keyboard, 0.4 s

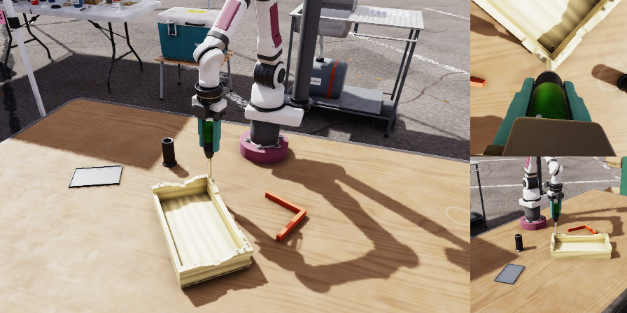R -59 511 811, -2 100 2, -85 -3 53, 33. Camera 688, 1 56 83, 100 -2 0

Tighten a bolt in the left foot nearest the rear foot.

> d4 f2 s15 i8 j2 x33
